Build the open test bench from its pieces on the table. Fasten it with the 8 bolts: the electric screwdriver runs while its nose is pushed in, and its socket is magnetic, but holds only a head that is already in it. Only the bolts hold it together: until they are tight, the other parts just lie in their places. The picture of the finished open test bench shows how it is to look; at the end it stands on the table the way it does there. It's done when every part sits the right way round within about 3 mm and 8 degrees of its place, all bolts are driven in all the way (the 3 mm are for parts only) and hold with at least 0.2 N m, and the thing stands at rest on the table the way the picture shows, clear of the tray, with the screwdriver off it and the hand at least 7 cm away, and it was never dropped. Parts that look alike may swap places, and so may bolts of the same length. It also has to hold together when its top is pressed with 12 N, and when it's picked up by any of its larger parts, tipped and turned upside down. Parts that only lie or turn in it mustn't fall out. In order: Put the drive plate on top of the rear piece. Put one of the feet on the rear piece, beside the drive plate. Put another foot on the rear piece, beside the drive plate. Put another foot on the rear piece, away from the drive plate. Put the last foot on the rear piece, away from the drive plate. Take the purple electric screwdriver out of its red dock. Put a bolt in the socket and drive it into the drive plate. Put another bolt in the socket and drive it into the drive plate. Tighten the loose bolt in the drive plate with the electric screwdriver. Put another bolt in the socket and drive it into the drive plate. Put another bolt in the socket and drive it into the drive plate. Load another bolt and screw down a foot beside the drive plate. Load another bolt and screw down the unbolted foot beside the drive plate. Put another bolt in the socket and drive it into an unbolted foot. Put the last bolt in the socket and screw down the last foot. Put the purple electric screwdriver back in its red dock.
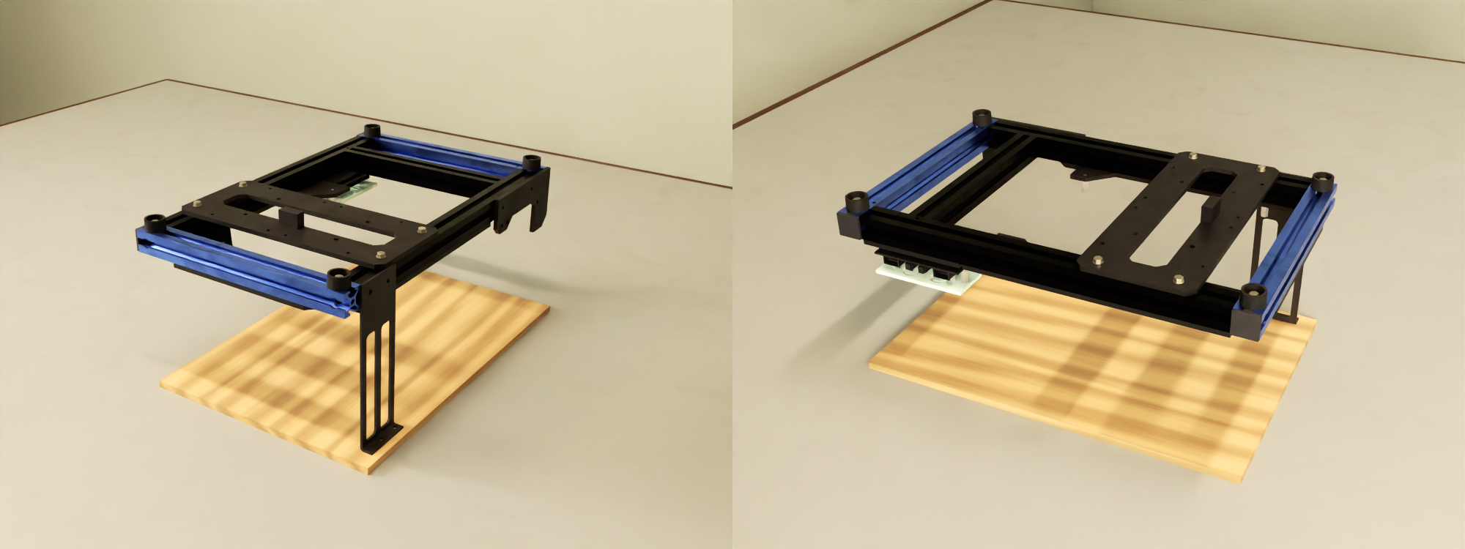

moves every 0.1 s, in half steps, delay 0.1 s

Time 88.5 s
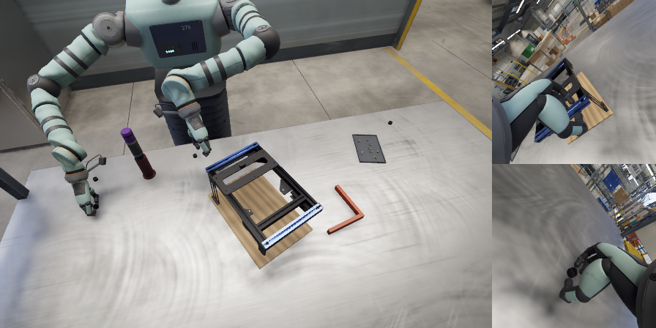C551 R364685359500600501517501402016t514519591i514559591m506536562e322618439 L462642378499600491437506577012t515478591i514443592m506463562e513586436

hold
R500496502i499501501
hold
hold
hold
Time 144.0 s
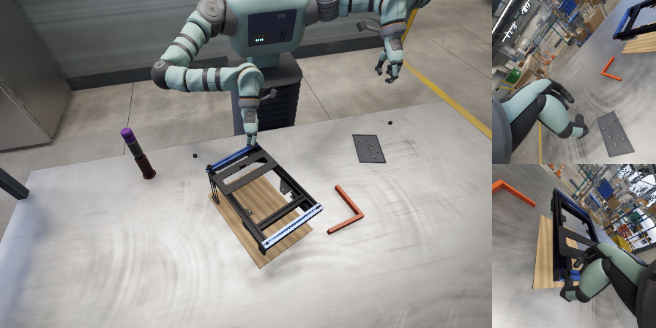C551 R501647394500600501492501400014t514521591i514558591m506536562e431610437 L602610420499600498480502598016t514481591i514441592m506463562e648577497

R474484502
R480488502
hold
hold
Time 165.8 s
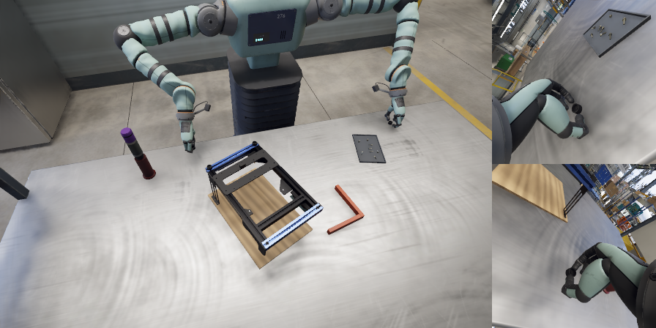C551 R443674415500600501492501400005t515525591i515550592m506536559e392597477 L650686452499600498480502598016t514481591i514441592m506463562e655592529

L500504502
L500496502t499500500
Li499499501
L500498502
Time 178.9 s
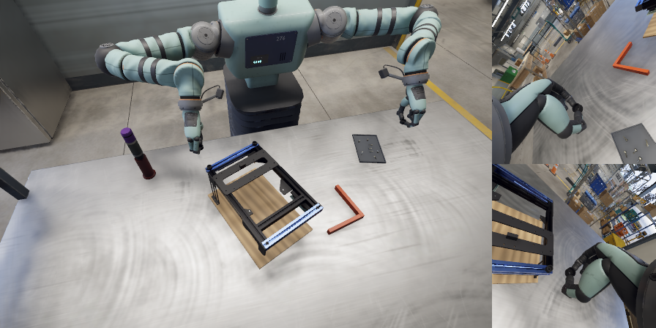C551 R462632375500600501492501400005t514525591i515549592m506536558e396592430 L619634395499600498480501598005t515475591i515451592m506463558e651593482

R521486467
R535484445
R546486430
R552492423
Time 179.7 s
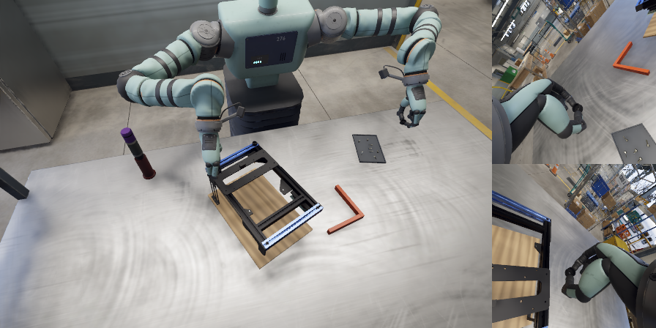C551 R478630349499600503492503400005t514525591i515549592m506536558e417603408 L619634395499600498480501598005t515475591i515451592m506463558e651593482

R551512419496500499500
R552516421
R550520423
R550524423
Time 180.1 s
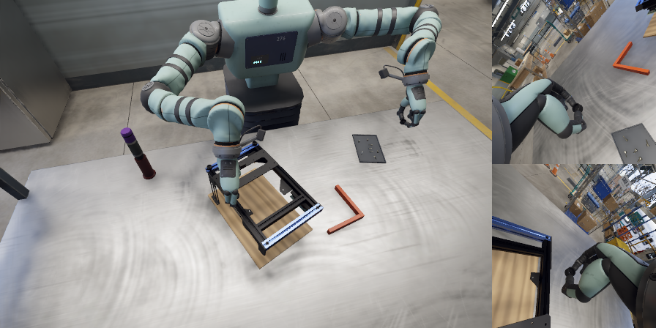C551 R490632331500600503492503400005t514525591i515549592m506536558e436606399 L619634395499600498480501598005t515475591i515451592m506463558e651593482

R545530428
R541538437t501503499
R532538452
R520532469i501497499
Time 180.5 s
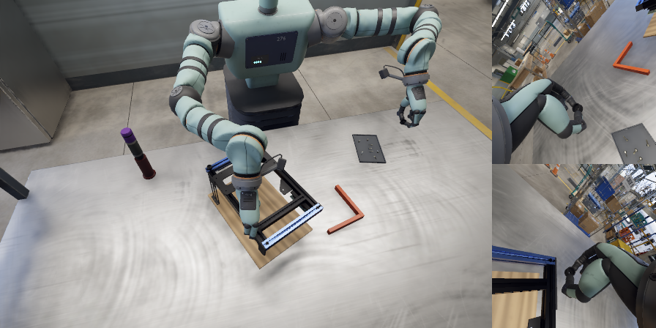C551 R500640315500600503492503400005t515525591i515549592m506536558e457606394 L619634395499600498480501598005t515475591i515451592m506463558e651593482

R507520486
R499506496
Rt500502500
hold
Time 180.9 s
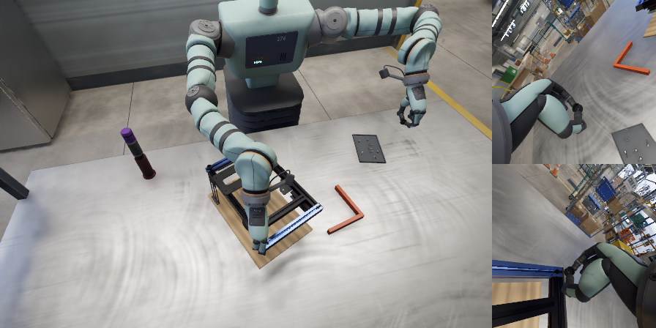C551 R503645310500600502492502400004t515526591i516549592m506536558e466606395 L619634395499600498480501598005t515475591i515451592m506463558e651593483

hold
Rt500502499i500498499
hold
hold
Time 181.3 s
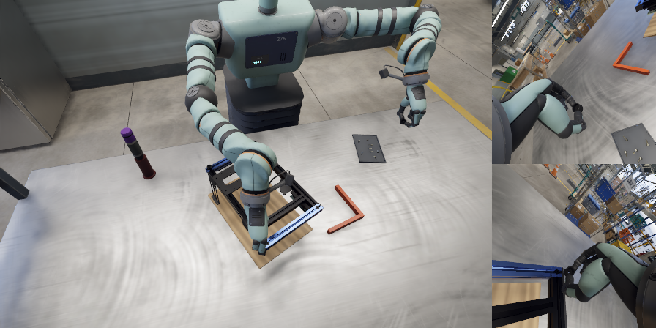C551 R503645310500600501492501400004t515525591i516548592m506536558e466606395 L619634395499600498480501598005t515475591i515451592m506463558e651593483

hold
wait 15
R499498504
R503500503
R507502503
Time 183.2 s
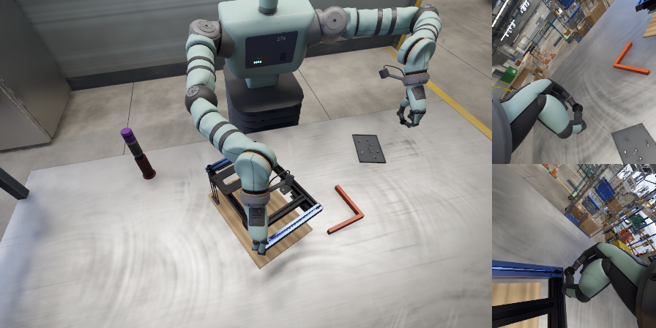C551 R503645310500600501492501400004t515525591i516548592m506536558e466606395 L619634395499600498480501598005t515475591i515451592m506463558e651593483

R509506502
R509508504
R507508505
R503506503
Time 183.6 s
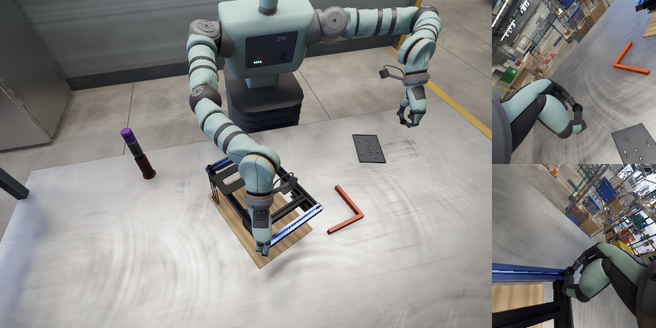C551 R506647309500600501492501400004t515525591i516548592m506536558e469606395 L619634395499600498480501598005t515475591i515451592m506463558e651593483

R501506504
R499504504
R497502505
R497500505
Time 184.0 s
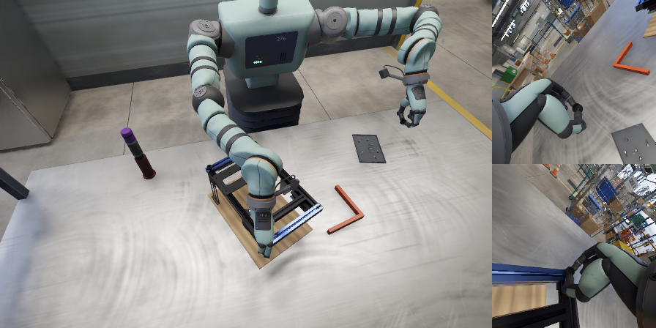C551 R507649309500600501492501400004t515526591i516548592m506536558e471607395 L619634395499600498480501598005t515475591i515451592m506463558e651593483

hold
hold
hold
hold
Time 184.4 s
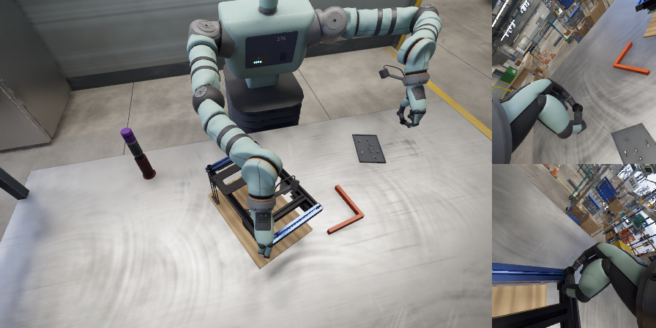C551 R507650309500600501492501400004t515526591i516548592m506536558e471607395 L619634395499600498480501598005t515475591i515451592m506463558e651593483

hold
Rt500501500i500499500
Rt500499500i500501500
hold
Rt500498500i500502500
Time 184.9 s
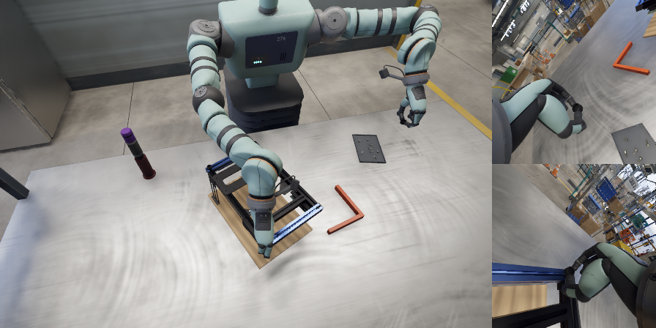C551 R507649309500600501492501400006t515525591i515549592m506536558e471607395 L619634395499600498480501598005t515475591i515451592m506463558e651593483

Rt500497500i500503500
Rt500497500
Rt500499500i500504500m500500501
Rt500501500i499503500m500500503
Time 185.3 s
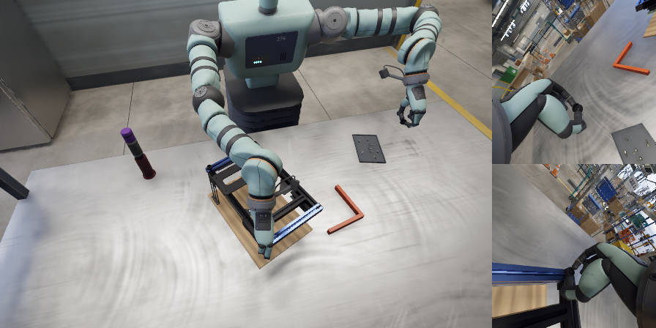C551 R507649309500600501492501400010t515522591i515552592m506536558e471607395 L619634395499600498480501598005t515475591i515451592m506463558e651593483

Rt499500500i499504500
hold
Rm499500501
hold
R497494505m500500501
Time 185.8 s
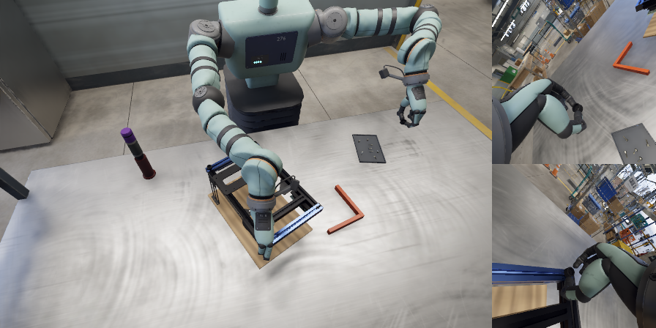C551 R507649309500600501492501400012t514522591i514557592m505536562e471607395 L619634395499600498480501598005t515475591i515451592m506463558e651593483

R495490505
R495484505
R493480506t500499500i500501500
R485478505t500498500i500502500
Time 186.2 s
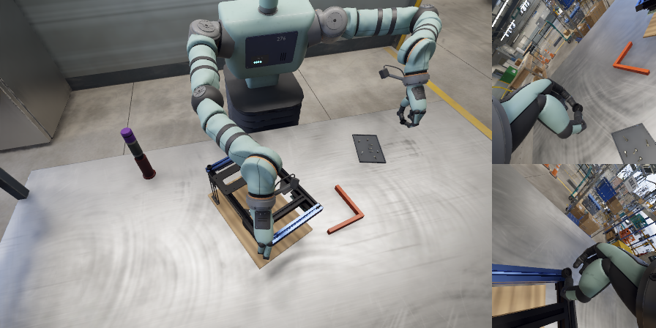C551 R506648309500600501492501400012t514522591i514557592m505536562e470607395 L619634395499600498480501598005t515475591i515451592m506463558e651593483

R475478506t500499500
R472482504t500498500i499502500
R477488505
R485492505i500501499
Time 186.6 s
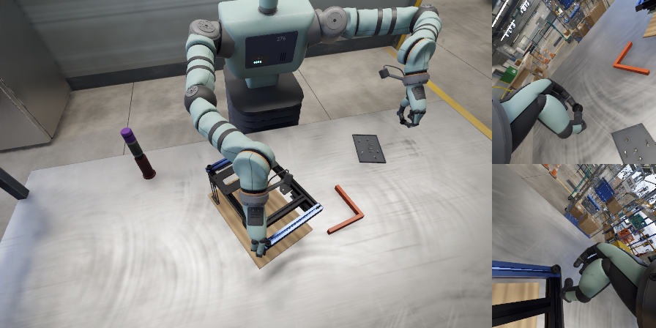C551 R502644310500600501492501400016t514520591i514559592m505536562e465606394 L619634395499600498480501598005t515475591i515451592m506463558e651593483

hold
hold
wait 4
L498496502
hold
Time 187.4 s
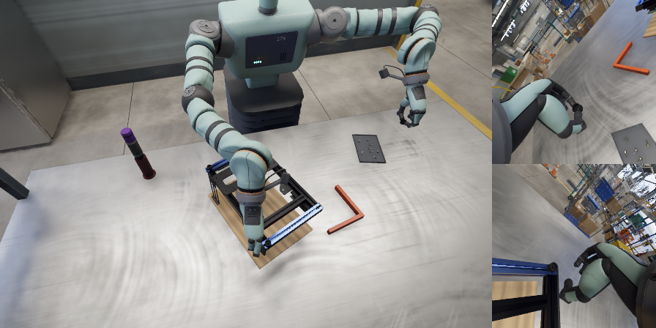C551 R501644310500600501492501400017t514519591i514560591m505536562e463606394 L619634395499600498480501598005t515475591i515451592m506463558e651593483

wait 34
R497478503
R497450503
R497450505
hold
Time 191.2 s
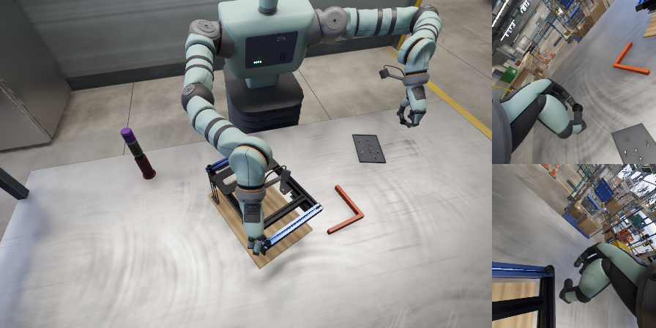C551 R501639309500600501492501400017t514519591i514560591m505536562e464604394 L619634395499600498480501598005t515475591i515451592m506463558e651593483

hold
hold
hold
B500498500
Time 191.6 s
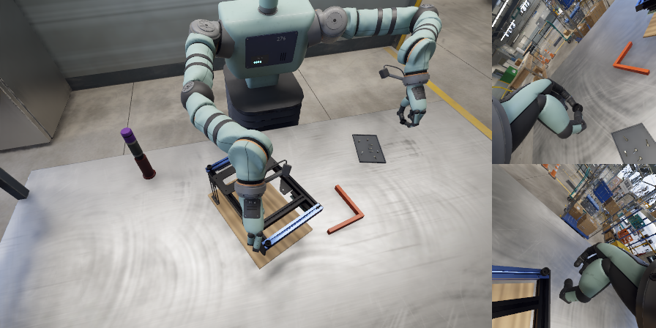C551 R501636310500600501492501400017t514519591i514560591m505536562e464603394 L619634395499600498480501598005t515475591i515451592m506463558e651593483

R497496505 B500488500
B500473500
B500460500
B500452500
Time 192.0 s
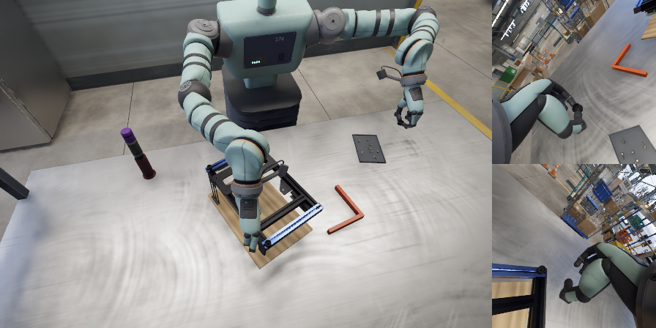C551 R497636309499600501492501400017t514519591i514560591m505536562e458603393 L615635394498600498480501598005t515475591i515451592m506463558e645593481

R490498502 B500450500
B500456500
B500468500
B500484500
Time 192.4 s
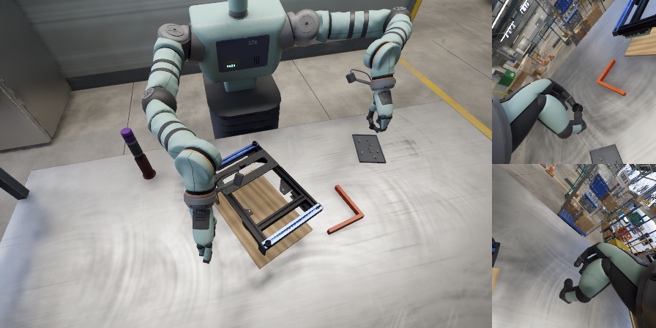C551 R473636304501600501492501400017t514519591i514560591m505536562e438603389 L591633390499600498480501598005t515475591i515451592m506463558e625593477

hold
hold
hold
hold
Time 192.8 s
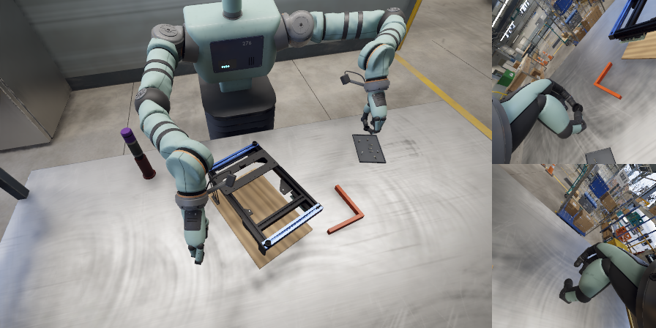C551 R472636304500600501492501400017t514519591i514560591m505536562e434602388 L590634389499600498480501598005t515475591i515451592m506463558e621593477

hold
hold
hold
hold
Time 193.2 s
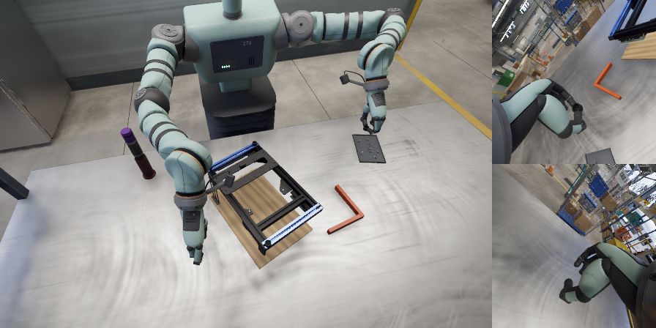C551 R471636304500600501492501400017t514519591i514560591m505536562e434603388 L589634389499600498480501598005t515475591i515451592m506463558e621593477

hold
hold
R497502503 L496500501
R497516503e514536497 L498512500
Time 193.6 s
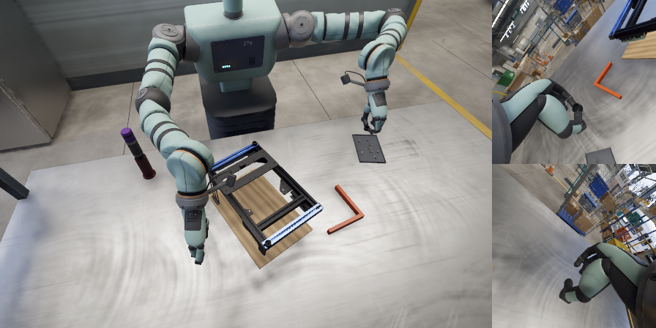C551 R471636304500600501492501400017t514519591i514560591m505536562e434603388 L589634389499600498480501598005t515475591i515451592m506463558e621593477

R498530502e515572493 L498528500
R498536502e514582491 L498532500
R496520501e517568494 L498518500
R495496505e522538499 L498498502
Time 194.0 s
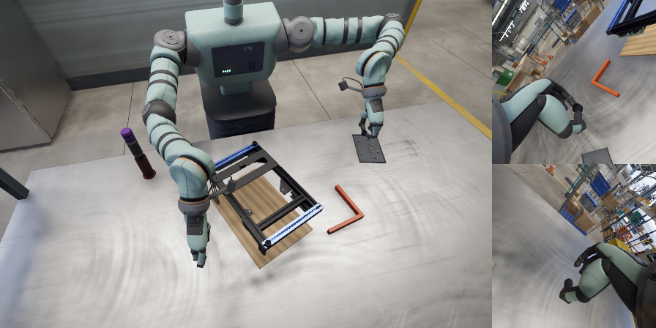C551 R472642304500600501492502400017t514519591i514560591m505536562e436615387 L589640389499600499480501598005t515475591i515451592m506463558e622597476

L497490507
hold
hold
hold
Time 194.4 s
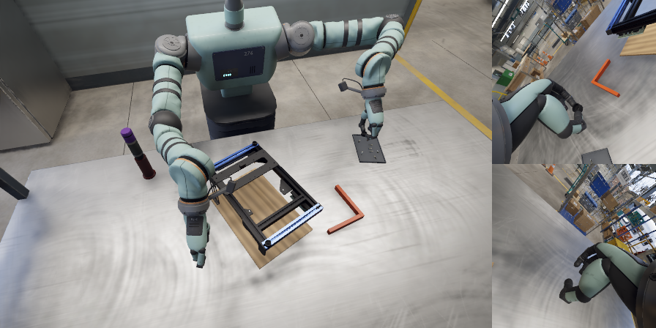C551 R471642304500600501492501400017t514519591i514560591m505536562e438621387 L589640389499600498480502598005t515475591i515451592m506463558e622597477

hold
hold
hold
L496496501
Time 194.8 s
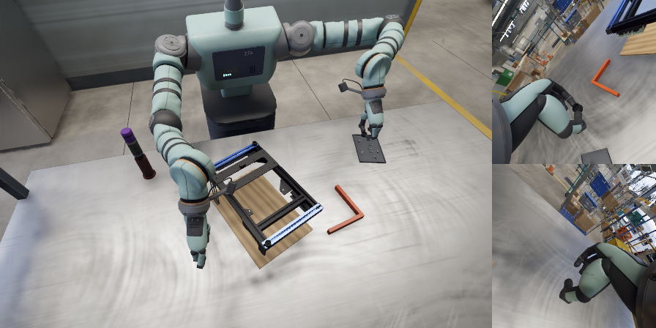C551 R471642304500600501492501400017t514519591i514560591m505536562e438621387 L589640389499600498480501598005t515475591i515451592m506463558e622598476

L490498492
L481500478
L468502456
L455504438
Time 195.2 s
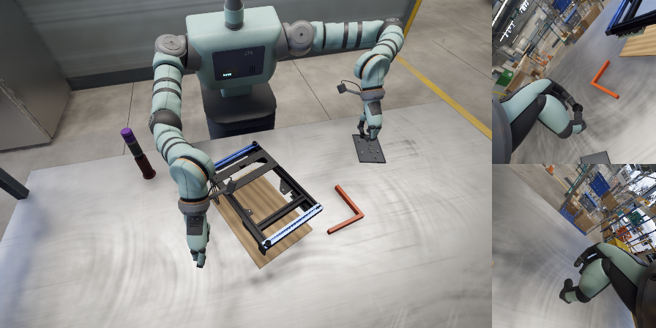C551 R471642304500600501492501400017t514519591i514560591m505536562e438621387 L587640387499600498480501598005t515475591i515451592m506463558e622600473

L445504428
L440504425
L440504423
L442504423
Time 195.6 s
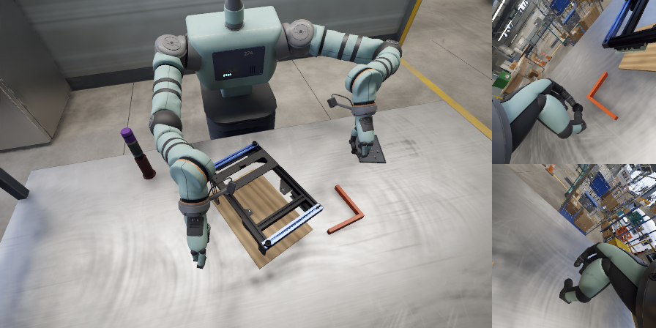C551 R471642304500600501492501400017t514519591i514560591m505536562e438621387 L577642371498600499480500598005t515475591i515451592m506463558e616610453

L442504425
L442506425
L444506424
L444506424
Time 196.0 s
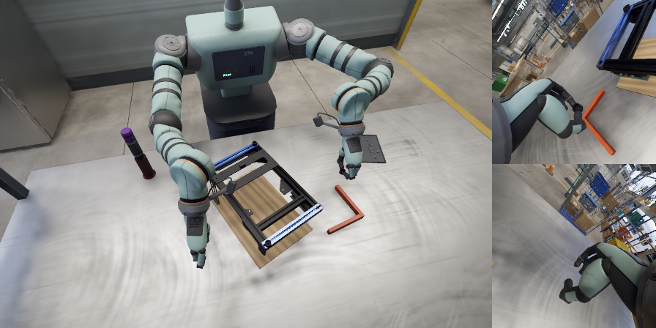C551 R471642304500600501492501400017t514519591i514560591m505536562e438621387 L564644354499600500480500598005t515475591i515451592m506463558e603614434

L445506428
L451504435
R499496504 L463502453
L477500470
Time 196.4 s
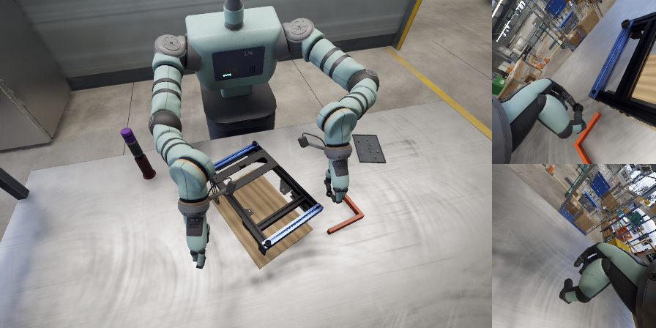C551 R471642304500600501492501400017t514519591i514560591m505536562e438621387 L552646338499600500480500598005t515475591i515451591m506463558e588615421

L489498486
hold
hold
hold
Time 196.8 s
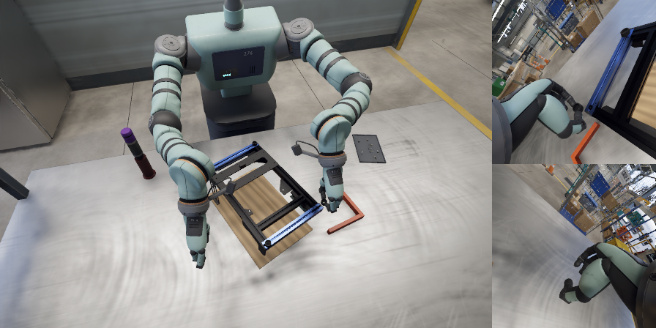C551 R471642304500600501492501400017t514519591i514560591m505536562e438621387 L549646333499600499480501598005t515475591i515451591m506463558e583615418

hold
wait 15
L496500501
L492504500
L488506501
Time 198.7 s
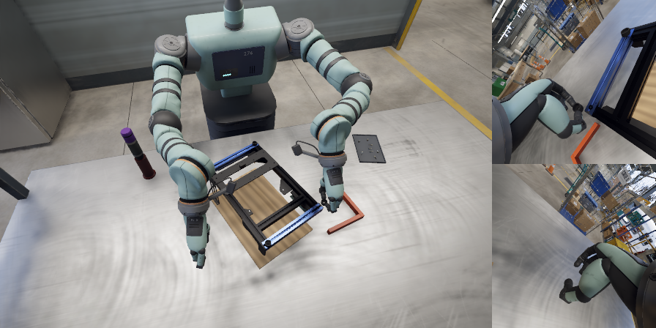C551 R471642304500600501492501400017t514519591i514560591m505536562e438621387 L549647333499600498480501598005t515475591i515451591m506463558e583615418

L485508499
L488508501
L492508502
L497506503
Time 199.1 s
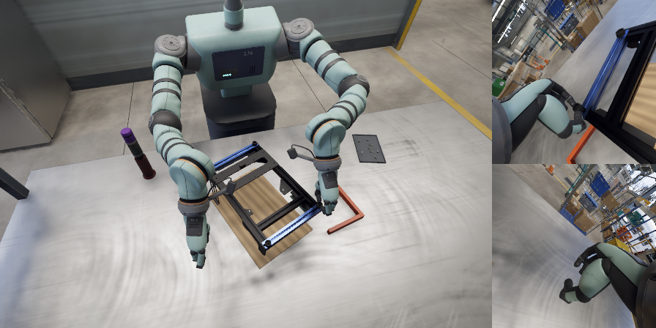C551 R471642304500600501492501400017t514519591i514560591m505536562e438621387 L546649333499600499480501598005t515475591i515451591m506463558e581616417

L500506502
L500504502
hold
hold
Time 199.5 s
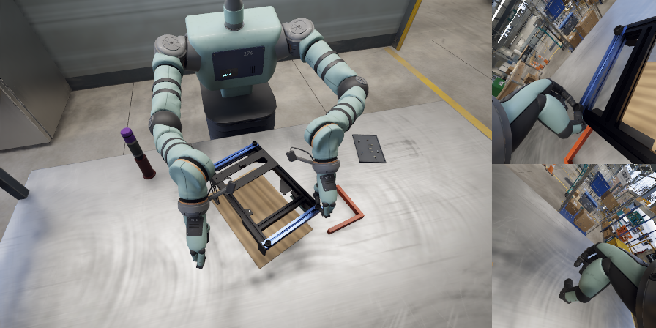C551 R471642304500600501492501400017t514519591i514560591m505536562e438621387 L546651332499600498480501598005t515475591i515451591m506463558e581618417

hold
hold
hold
Li500502499
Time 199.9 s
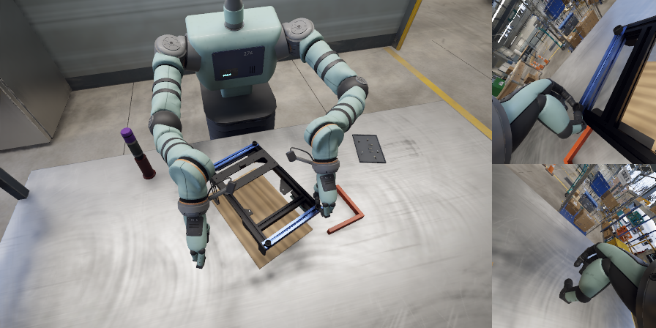C551 R471642304500600501492501400017t514519591i514560591m505536562e438621387 L546651332499600498480501598005t515475591i515451591m506463558e581618417

Lt500499500i500501500
Lt500501500i500499500
hold
Lt500502500i500498500
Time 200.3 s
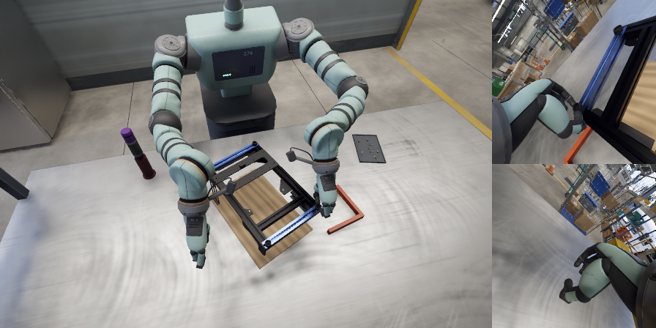C551 R471642304500600501492501400017t514519591i514560591m505536562e438621387 L546651332499600498480501598006t515475591i515450592m506463558e581618417

Lt500503500i500498500
Li500498500
Lt500501500i500497500m500500502
Lt500499500i500497500m500500503
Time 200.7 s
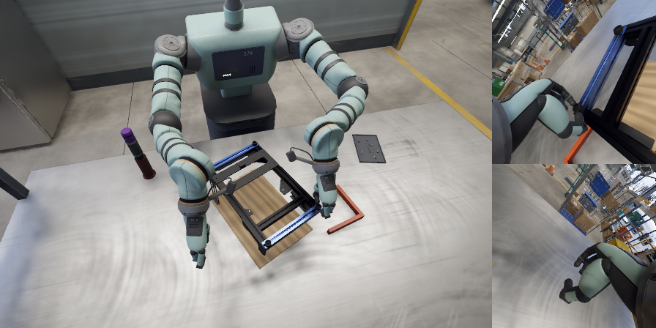C551 R471642304500600501492501400017t514519591i514560591m505536562e438621387 L546651332499600498480501598010t515478591i515448592m506463558e581618417

Lt499500500i499495500m500500503
Lm500500502
Lm500500502
hold
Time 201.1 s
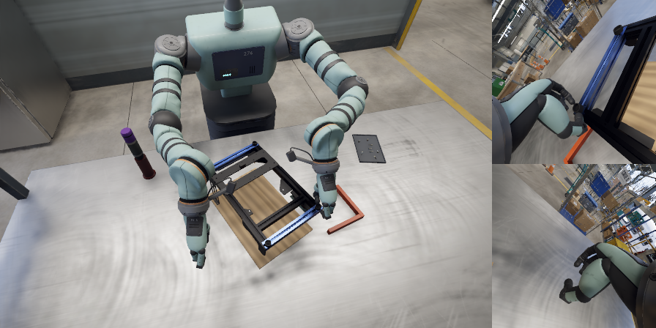C551 R471642304500600501492501400017t514519591i514560591m505536562e438621387 L546651332499600498480501598012t514478591i514443592m506464561e581618417

L499494504
L499490504
L500484502
L503480503t500501500
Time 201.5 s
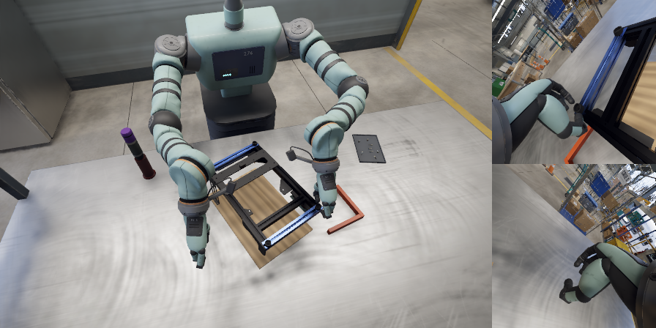C551 R471642304500600501492501400017t514519591i514560591m505536562e438621387 L546651333499600498480501598013t514478591i514442592m506464562e581617417

L512480506t500502500i500499500
L520480508t500501500
L522482507t500502500i500498500
L520486506
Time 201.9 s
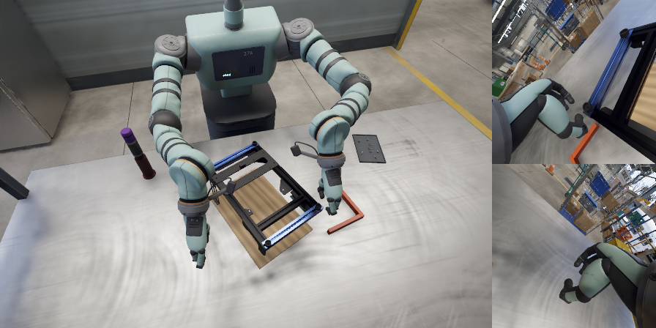C551 R471642304500600501492501400017t514519591i514560591m505536562e438621387 L549646333499600498480501598015t514480591i514442592m506464562e583616418

L512492506
hold
hold
hold
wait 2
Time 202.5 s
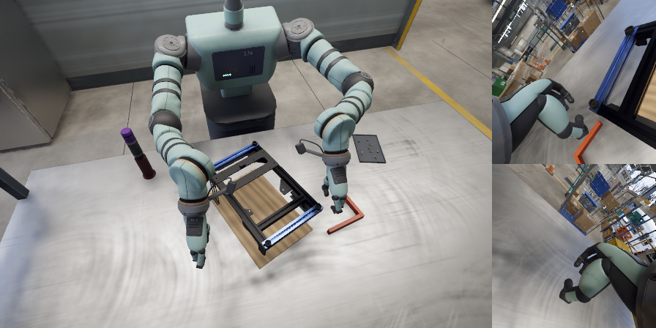C551 R471642304500600501492501400017t514519591i514560591m505536562e438621387 L551645334499600498480501598017t514481591i514440592m506464562e584615419

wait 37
R499492504 L501492504
R499478504e515482505 L499478504
R499460506498500500500e523460513 L499462504e482474504
R500446508e525432519 L499446506498500500500e474462510
R498440509e528410523 L498440509e468452511
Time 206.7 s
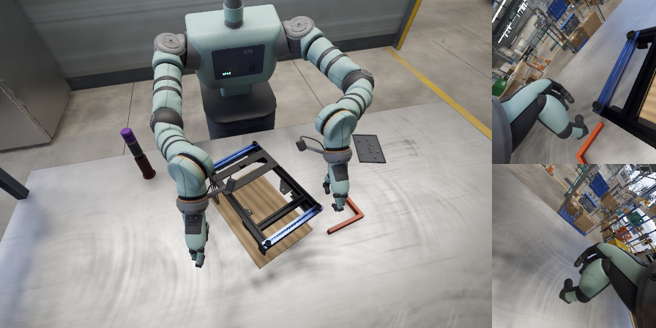C551 R471638303500600501492501400017t514519591i514560591m505536562e440617388 L551641333499600498480501598017t514481591i514440592m506464562e583612420

R497440507e530394524 L499440504e463446510
R499444504e532382526 L500446500e459446511
R498450502e537368529 L498452500e458448512
R500456508498500498500e540366530 L500460502e458458514
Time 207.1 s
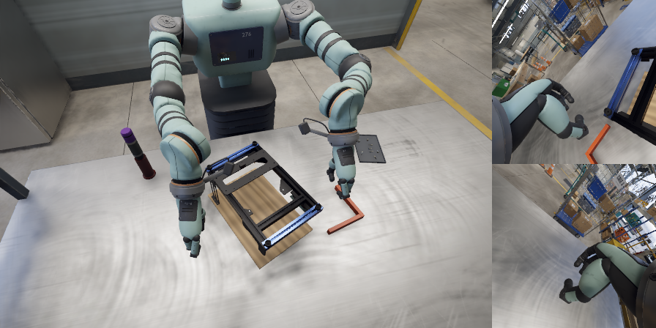C551 R471625304500600501492501400017t514519591i514560591m505536562e445597392 L551628334498600498480502598017t514481591i514440592m506464562e578601422

R497458513e524406525 L501474504500500500500e461472511
R495470515494500499500e505460515 L499490504e464490506
L498500502
R495500507
